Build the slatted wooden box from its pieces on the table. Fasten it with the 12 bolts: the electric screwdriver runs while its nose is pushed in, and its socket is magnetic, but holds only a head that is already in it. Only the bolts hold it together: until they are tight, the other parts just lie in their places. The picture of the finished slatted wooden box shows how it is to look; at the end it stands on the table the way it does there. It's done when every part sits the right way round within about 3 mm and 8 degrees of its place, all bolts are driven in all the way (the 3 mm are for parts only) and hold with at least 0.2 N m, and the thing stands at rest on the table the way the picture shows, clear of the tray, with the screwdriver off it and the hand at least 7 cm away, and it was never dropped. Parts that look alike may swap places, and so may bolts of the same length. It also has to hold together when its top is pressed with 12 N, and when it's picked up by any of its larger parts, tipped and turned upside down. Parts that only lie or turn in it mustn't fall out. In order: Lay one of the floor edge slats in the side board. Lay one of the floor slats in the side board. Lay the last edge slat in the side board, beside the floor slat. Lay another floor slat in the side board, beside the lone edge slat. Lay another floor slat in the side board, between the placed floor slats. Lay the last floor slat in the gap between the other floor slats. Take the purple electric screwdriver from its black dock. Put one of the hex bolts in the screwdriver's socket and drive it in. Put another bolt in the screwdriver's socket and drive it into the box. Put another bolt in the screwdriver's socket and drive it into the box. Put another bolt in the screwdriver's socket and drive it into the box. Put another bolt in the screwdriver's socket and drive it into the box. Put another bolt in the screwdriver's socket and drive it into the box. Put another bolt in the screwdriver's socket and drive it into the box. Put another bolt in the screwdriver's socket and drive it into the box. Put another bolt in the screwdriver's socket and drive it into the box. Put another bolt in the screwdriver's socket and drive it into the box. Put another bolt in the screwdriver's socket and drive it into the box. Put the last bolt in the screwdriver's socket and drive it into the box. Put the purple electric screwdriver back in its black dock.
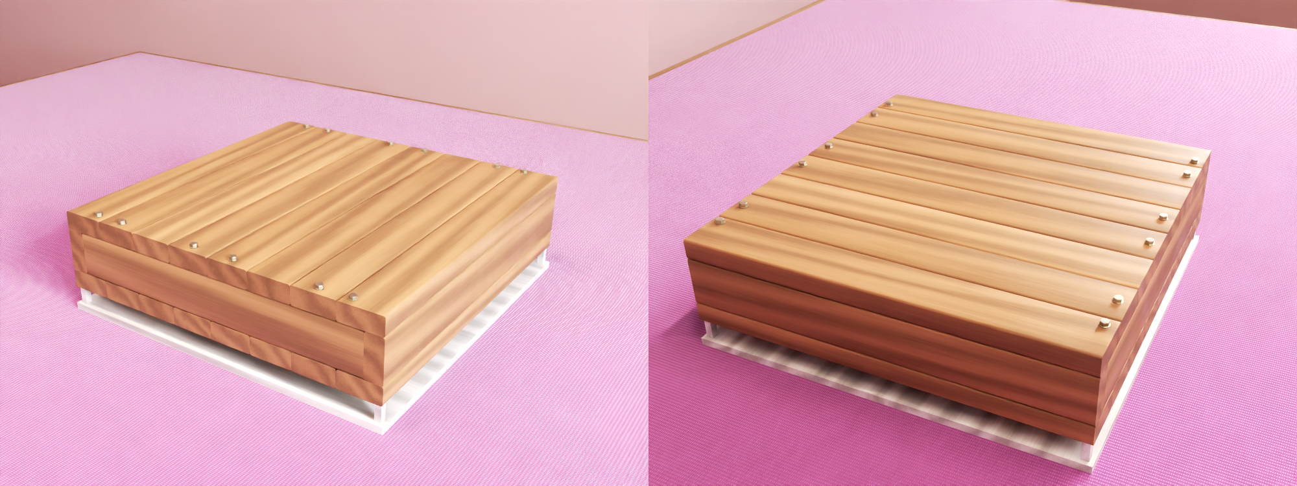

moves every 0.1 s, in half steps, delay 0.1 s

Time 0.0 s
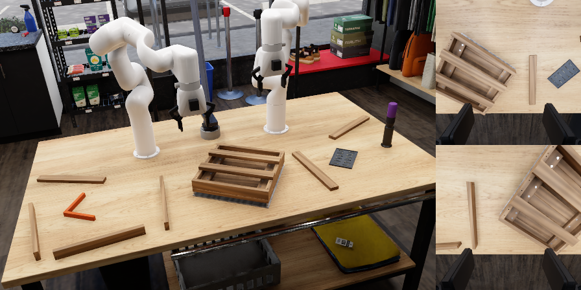C529 R468664585500600500597500525089e391594659 L546648630500600500597500525089e575598732

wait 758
R499502496500506500500
R496506491500514500495
R491514487500524500500
R487520485500534500491
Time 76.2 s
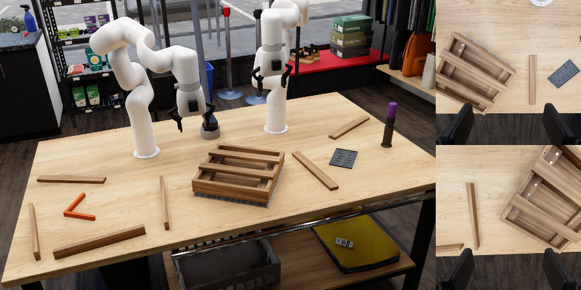C529 R468665583500600500598500519089e392593659 L546648630500600500597500525089e575598732

R484524480500544500500
R483524475500552500496
R481524477500554500500
R481524477500554500496
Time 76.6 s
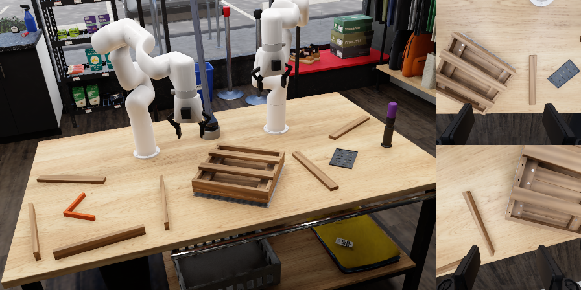C529 R465670579500600500599500486076e394593659 L546648630500600500597500525089e575598732

R480524474498554500500
R481526475498556500496
R483524475500554500500
R484524473500554500497
